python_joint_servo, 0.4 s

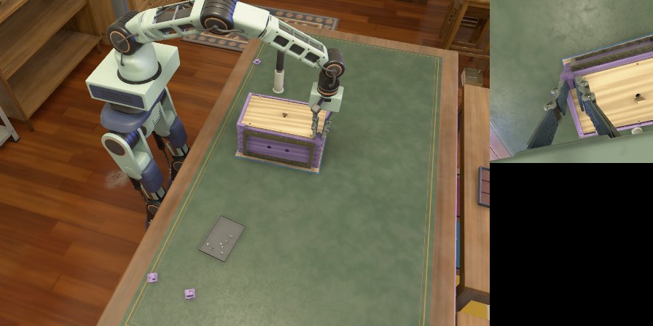R joints 10 60 25 66 -25 60 -76, 662 32 948, 0 0 -100, -100 -5 0, 17. Torso joints 448. Base. Camera 738 -1001 2000, -20 60 -77, 95 31 -1
arm.servo_j([0.173, 1.039, 0.432, 1.146, -0.438, 1.044, -1.328])
arm.gripper.move(0.017)
torso.move(0.448)
base.move(0.000, 0.000, 0.000)

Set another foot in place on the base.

arm.servo_j([0.178, 1.024, 0.433, 1.152, -0.434, 1.053, -1.328])
arm.gripper.move(0.018)
